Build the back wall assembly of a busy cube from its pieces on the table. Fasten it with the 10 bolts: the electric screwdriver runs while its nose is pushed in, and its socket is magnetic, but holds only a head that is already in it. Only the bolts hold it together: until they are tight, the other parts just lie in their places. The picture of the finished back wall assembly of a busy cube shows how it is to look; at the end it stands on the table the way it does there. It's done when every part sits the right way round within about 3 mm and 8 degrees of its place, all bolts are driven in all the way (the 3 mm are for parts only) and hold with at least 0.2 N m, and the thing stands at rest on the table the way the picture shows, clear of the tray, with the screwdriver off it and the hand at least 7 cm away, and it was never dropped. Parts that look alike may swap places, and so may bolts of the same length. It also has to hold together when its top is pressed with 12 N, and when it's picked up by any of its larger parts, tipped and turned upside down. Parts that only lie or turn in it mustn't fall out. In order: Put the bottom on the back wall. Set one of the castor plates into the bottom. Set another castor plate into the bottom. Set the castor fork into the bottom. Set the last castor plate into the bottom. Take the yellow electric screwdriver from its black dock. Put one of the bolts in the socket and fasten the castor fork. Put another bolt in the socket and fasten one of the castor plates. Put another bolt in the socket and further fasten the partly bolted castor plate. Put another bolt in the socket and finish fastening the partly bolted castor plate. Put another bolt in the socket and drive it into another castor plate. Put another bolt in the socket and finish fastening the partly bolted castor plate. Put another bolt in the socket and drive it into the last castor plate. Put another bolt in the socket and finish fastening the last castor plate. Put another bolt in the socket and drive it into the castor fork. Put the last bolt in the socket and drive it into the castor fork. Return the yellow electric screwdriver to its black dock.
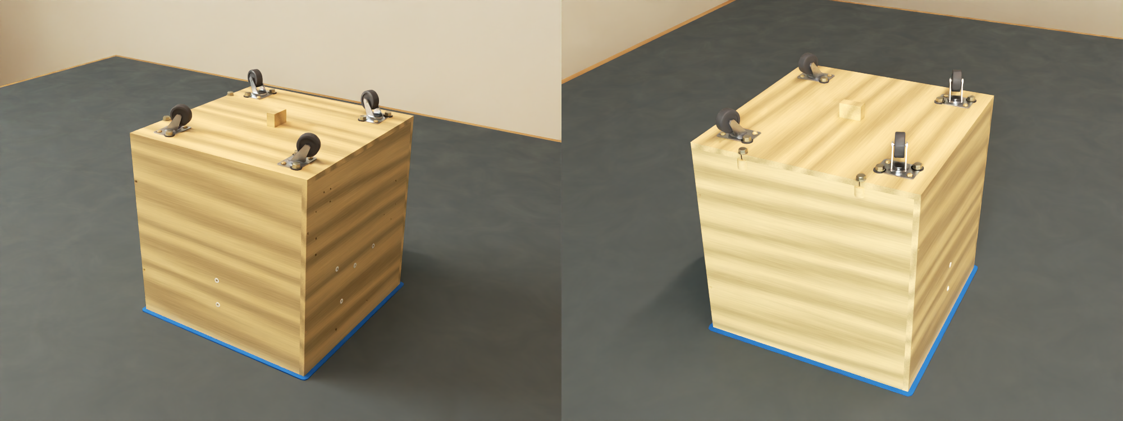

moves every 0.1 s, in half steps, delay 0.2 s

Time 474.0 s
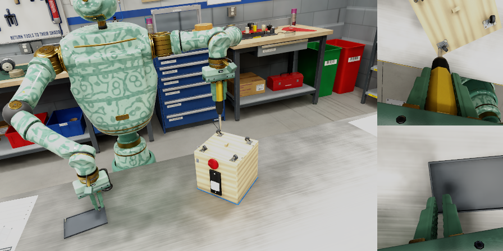C527 R406670436500600501414500449009e345584465 L524599493499600499404499472028e544552562

L499508502
L499508502
L499508502
L499506502
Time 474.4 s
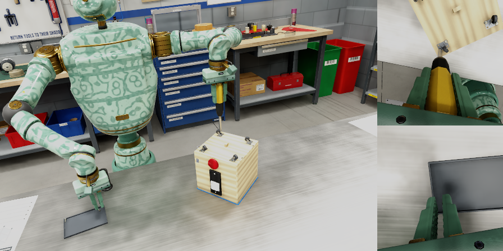C527 R406670436500600501414500449009e345584465 L524601493499600499404498471028e544553562

L499504502
L499498502
hold
L500498500
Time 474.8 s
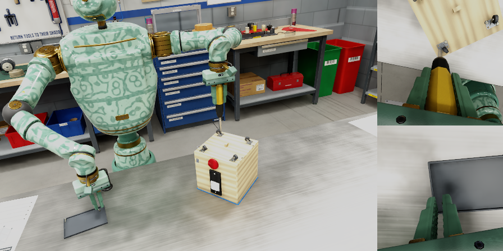C527 R405670436500600501414500449009e345584465 L524602493499600499404498471028e544553563

hold
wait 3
L499504502
L499508502
L499512502
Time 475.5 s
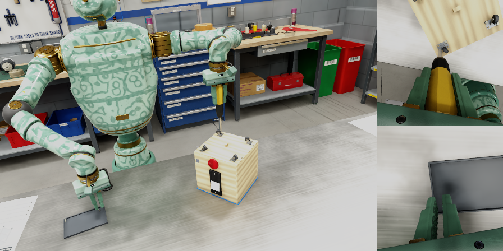C527 R406670436500600501414500449009e345584465 L524602493498600499404498471028e544553563

hold
hold
hold
hold
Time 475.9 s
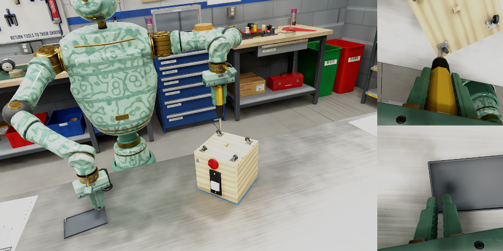C527 R405670436500600501414500449009e345584465 L524603493499600499404498472028e544554563

L499508502
hold
hold
hold
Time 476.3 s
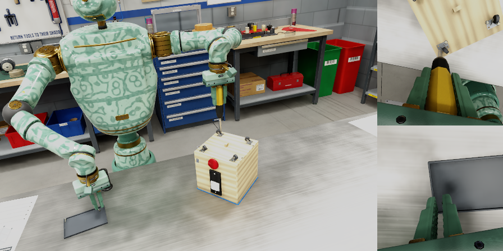C527 R405670436500600501414500449009e345584465 L524603493499600499404498472028e544554563

hold
hold
hold
Le501514498
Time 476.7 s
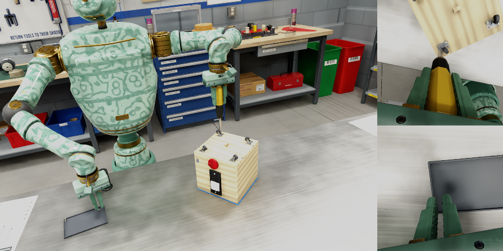C527 R405670436500600501414500449009e345584465 L524603493499600499404498472028e544554563

Re500500500
Le500508500
hold
hold
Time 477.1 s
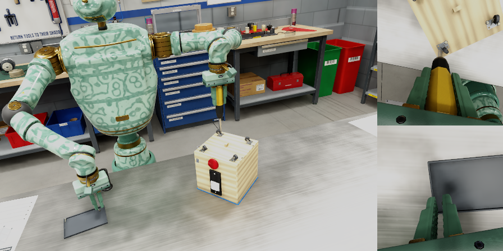C527 R405670436500600501414500449009e345584464 L524603493499600499404499471028e544555562

L500506500
hold
hold
hold
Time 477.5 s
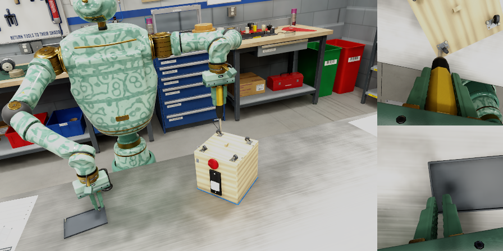C527 R405670436500600501414500449009e345584464 L524603493499600499404499471028e544555562

hold
hold
L499508502
hold
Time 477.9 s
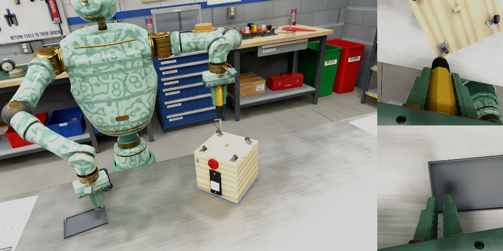C527 R405670436500600501414500449009e345584464 L524603493499600499404499471028e544556562

hold
hold
hold
hold
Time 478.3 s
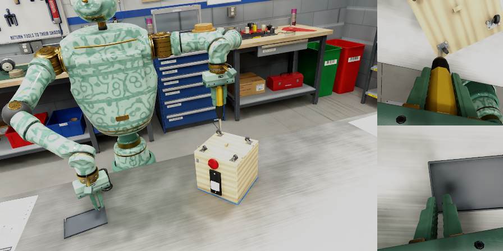C527 R405670436500600501414500449009e345584464 L524604493499600499404499471028e544556562

hold
hold
L500508500
hold
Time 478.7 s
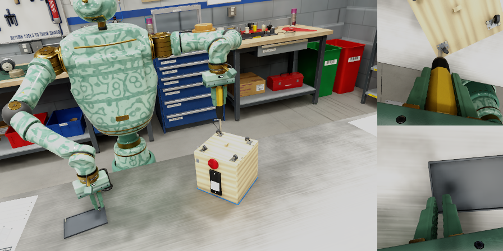C527 R405670436500600501414500449009e345584464 L524604493499600499404499471028e544556562

hold
L499506502
hold
hold
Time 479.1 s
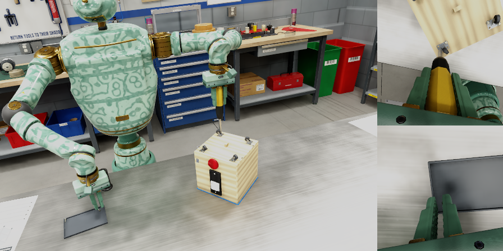C527 R405670436500600501414500449009e345584464 L524604493499600499404499471028e544556562

hold
L499508502
R499502504500496500500
R496506507500492500500
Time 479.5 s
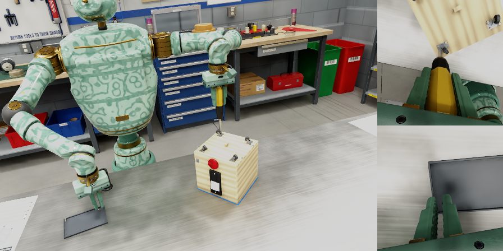C527 R405670436500600501414500449009e345584464 L524604493499600499404499471028e544556562

R493512510500486500500
R489516515500480500500
R488516519499476502500
R488518519499476502500
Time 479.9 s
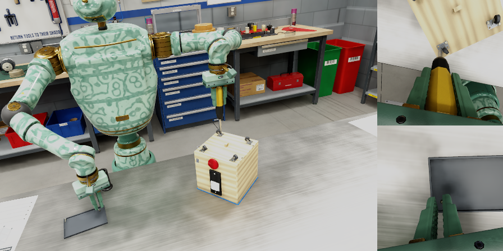C527 R404672438500600501418500443009e343585465 L524604493499600499404499471028e544556562

R491518514500480500500
R495516511500486500500
R496514505500492500500
R499514502
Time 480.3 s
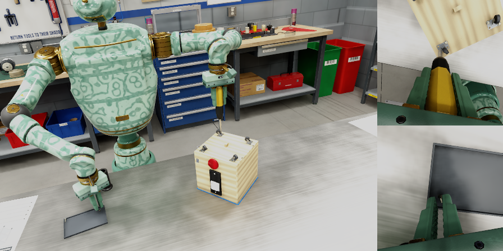C527 R402675441499600500427500431009e341587466 L524604493499600499404499471028e544556562

R502510501
R500508500
hold
hold
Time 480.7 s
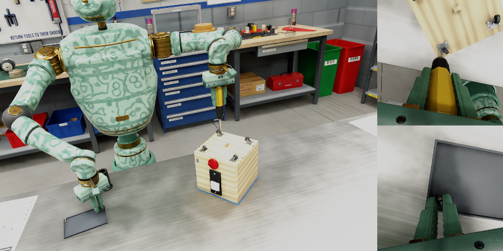C527 R402678442499600501430500429009e342589466 L524604493499600499404499471028e544556562

R500502500500500500503
R500502500500500500503
R501502503500500500495
hold
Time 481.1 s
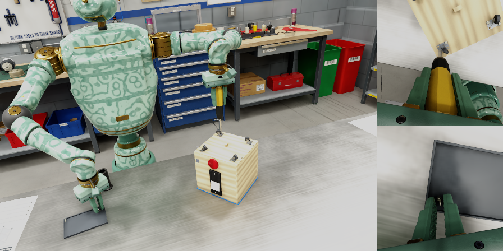C527 R401678442499600500430500429012e341589466 L523604493499600499404499471028e544556562

R498502499
hold
R498502499499500502497
R501500498
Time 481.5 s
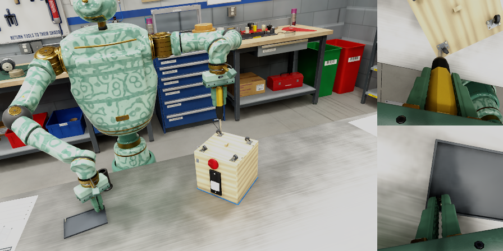C527 R402678442499600500430500429006e341589466 L524604494499600499404499471028e544556563

R501500496500500500500
R503500490
R503500484500500500507
R504500487
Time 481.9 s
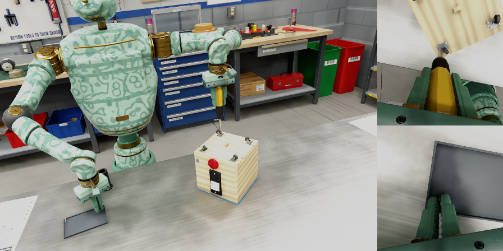C527 R402678441499600500430500429006e342589466 L524604493499600499404499471028e544556562

R504500493500500500514
R503500497500500500505
hold
hold
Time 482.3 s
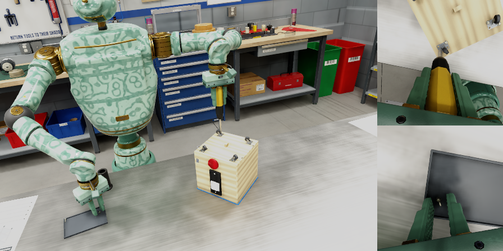C527 R402678439499600501430500429019e343589466 L523604493499600499404499471028e544556562

hold
R500500500
hold
R500496500
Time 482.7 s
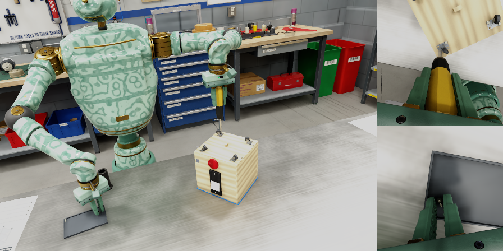C527 R402678439499600500430500429011e344589466 L523604493499600499404499471028e544556562

R500492500
R500484500
R502478501
R504474499e499480496
R508472496
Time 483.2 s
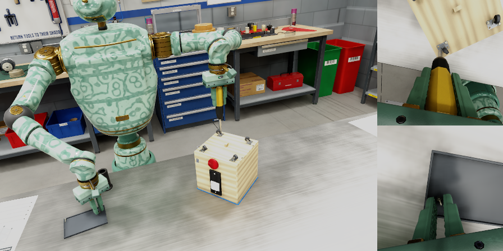C527 R402677439499600500430500429011e343588466 L524604493499600499404499471028e544556562

R508476496
R505482497
L500508500
R500496500
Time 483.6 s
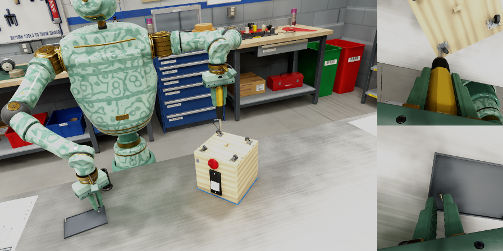C527 R404671438499600500430499429011e343585465 L524604494499600499404499471028e544555563

hold
hold
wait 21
R500500500500500500503
R497506503
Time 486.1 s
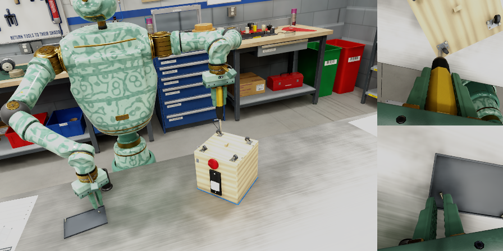C527 R404670438499600500430500429011e343584465 L524604493499600499404499471028e544555562

R494512506500502500495
R491518510
R490522512500504500500
R491524510
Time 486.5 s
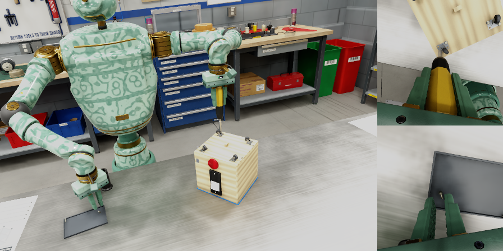C527 R403672439499600500429500429008e342584465 L524604493499600499404499471028e544555562

R493520508500502500500
R494518505
R497514501
R500510500
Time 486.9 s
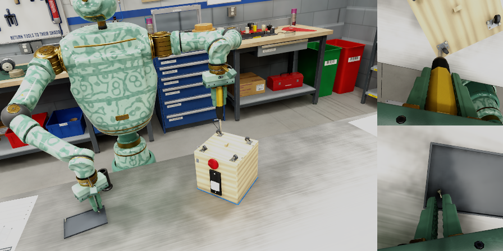C527 R401676441499600500428500431008e341587466 L524604493499600499404499471028e544555562

R500506500
R500504500
hold
hold
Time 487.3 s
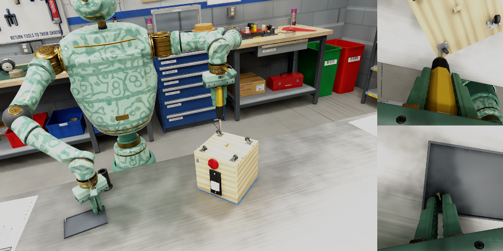C527 R401679441499600500428500431008e342588467 L524604493499600499404499471028e544555562

R500500500500500500503
R500500500500500500503
R500500500500500500496
hold
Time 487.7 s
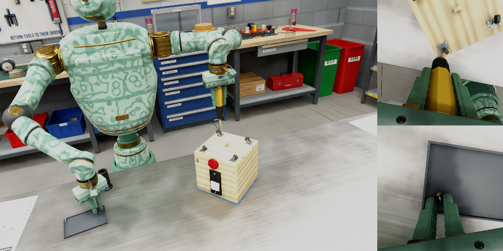C527 R401679441499600500428500431011e342589467 L524604493499600499404499471028e544555562

hold
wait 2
R501498496
R504500495
R503502497
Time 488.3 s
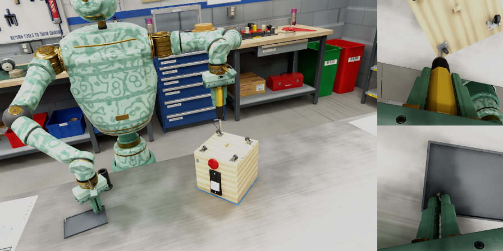C527 R401679441499600500428500431005e342589467 L524604493499600499404499471028e544555562

R500504500
hold
hold
R500500500500500500495
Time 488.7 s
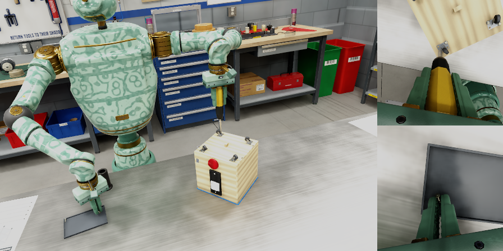C527 R401679440499600500428500431005e342589467 L524604493499600499404499471028e544555562

hold
hold
hold
hold
hold
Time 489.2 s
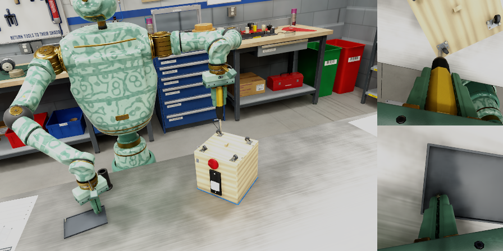C527 R401679440499600500428500431001e342589467 L524604493499600499404499471028e544555562

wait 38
R502494501 L499504502
R506486502501498498500 L500502500
R519472506501494490500 L500496500
R536460511500488479500 L500488500
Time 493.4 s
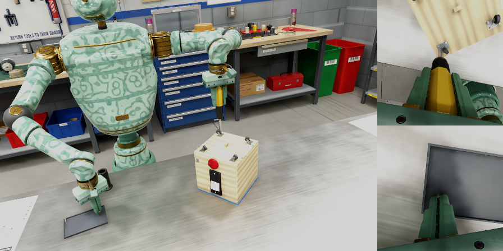C527 R401678440499600500428500430001e342589467 L523604493499600499404499471028e544555562

R557446518500482466500 L499476502
R576438525500476458500 L496462499
R585436530498472453500 L482456490
R589438532496472451500 L467456477
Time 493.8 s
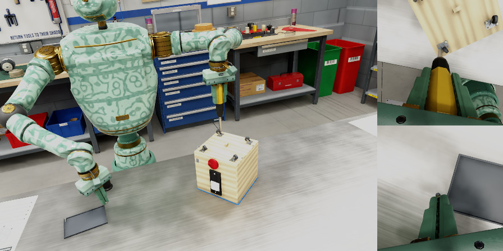C527 R409670443514599501435510425001e338587466 L524601493498600499404498472028e544554562

R592442533493474450500e491514510 L448460459
R597444532491476449500 L431466445
R599448533489476448500 L422472440
R599450533487476448500 L423478438
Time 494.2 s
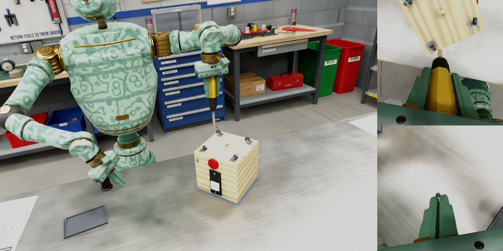C527 R430655450551586504462527412001e334588468 L515592487499600500404499472028e543551554

R598452534483480447500 L427484440
R598452534481482446500 L431490445e464494426
R598452534481484446500e541554531 L446494458
R598452534480486448500 L465498470
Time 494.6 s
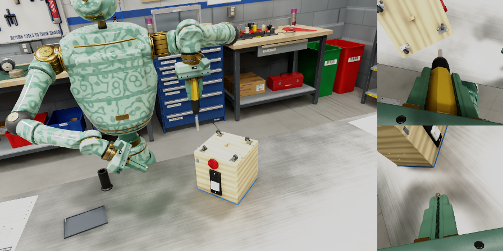C527 R451644457578562507488526404001e338596471 L499588474499600500404499472028e536546536

R596444534476490449500 L483494486
R591452537477494451500
R585452528482496457500 L500498500
R576456525487498467500
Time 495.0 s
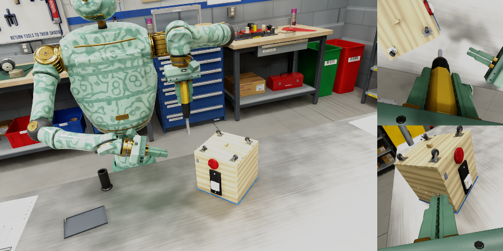C527 R471633465595530509506511401001e349608480 L492587468499600500404499471028e531545527

R556466522493500481500
R539478516496500492500
R519490508
R507496504
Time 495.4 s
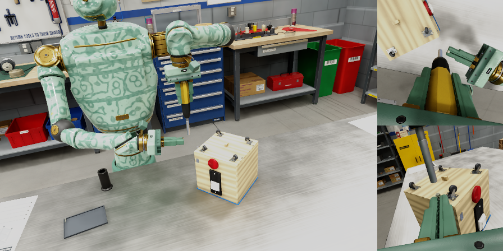C527 R486625469599511509509501400001e364617491 L492588468499600499404499472028e531545527

hold
hold
hold
hold
hold
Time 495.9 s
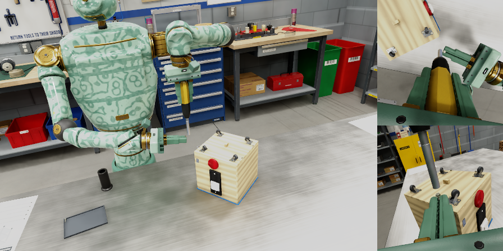C527 R487624470599511509509501400001e366616491 L492588468499600499404499472028e531545527

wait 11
L494498500
L487500500
L485500500
L487502500
L491504501e498510493
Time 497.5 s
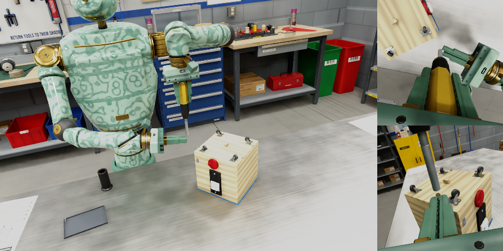C527 R487624470599511509509501400001e366616491 L491588468499600499404499472028e531545526

Re499500497 L496504501
L500506500
L499506502
L499512504
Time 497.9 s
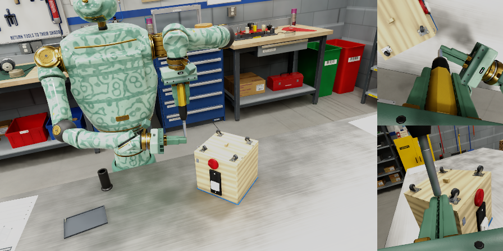C527 R487624470599511509509501400001e366617490 L489589467499600499404498472028e530546525

L500512500
R500492500 L502510501
hold
hold
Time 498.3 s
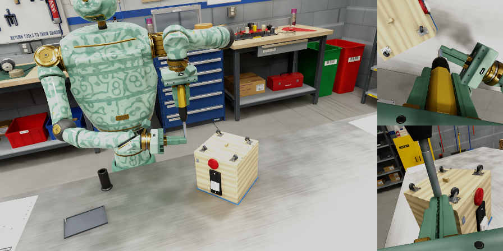C527 R487625470599512509509501400001e366616490 L489591467499600500404498471028e530547525

L497506501
hold
hold
L500502500
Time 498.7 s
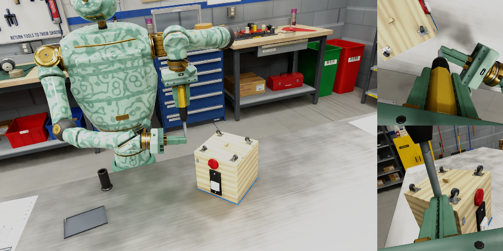C527 R487625470599512509509501400001e366616490 L489591468499600500404499471028e530547525

L502500501
L501498503
L501496503
hold
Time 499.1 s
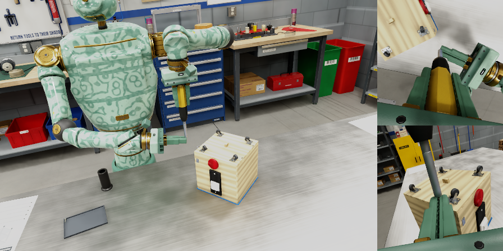C527 R487625470599512509508501400001e366616490 L490590467499600500404499471028e530546525

L499500502500500500500
hold
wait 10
R499498502501500498514
R499498502501500498508
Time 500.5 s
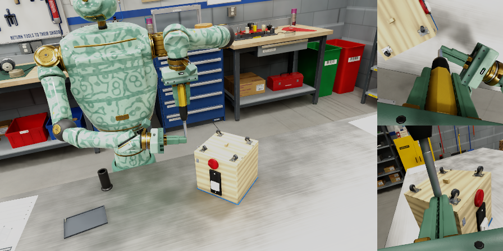C527 R487624470599512509509501400001e366616490 L490590468499600500404499471028e530546525

hold
hold
R498500499
hold
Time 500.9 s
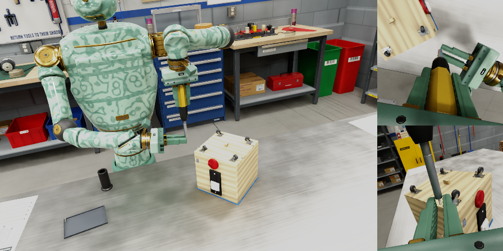C527 R487624470599511509509501400010e366616491 L490590468499600500404499471028e530546525

R496500501
R490498499
R476500497499500502500 L501496503
R459506491500500508500 L506494502
R440516484501500517500 L516492501
R422526476502502528500e421458444 L541492502
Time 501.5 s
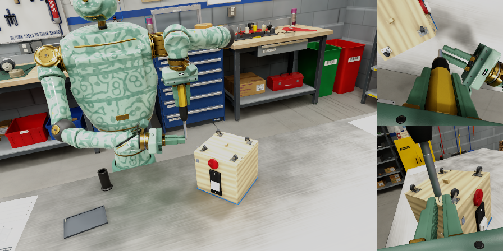C527 R485624469599511509509501400009e364616490 L490590468498600500404498471028e530546526

R411536470501502536500 L566492502
R406540467502500540500 L590496501
R402542466503500545500e434432450 L604498501
R396542464502502547500 L610498504
